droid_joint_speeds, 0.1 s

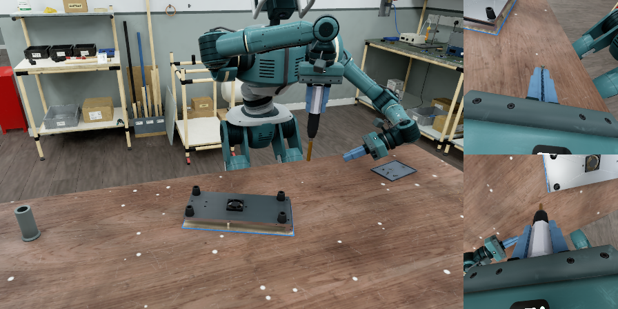R joints 107 19 -86 77 -77 102 80, 500 -68 332, 0 -1 -100, -35 -94 0, 29. L joints 38 42 -44 87 -66 85 -87, 415 132 104, -31 -81 -50, -92 38 -4, 2. Torso joints 369. Base. Camera 1293 -551 656, -85 26 -47, 29 96 1

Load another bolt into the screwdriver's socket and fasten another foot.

[0.02, -0.24, 0.04, 0.28, 0.10, -0.09, 0.53, 1.00, -0.04, -0.65, 0.07, -0.53, 0.46, -0.01, -0.12, 0.96, -0.001, 0.000, 0.000, 0.00]
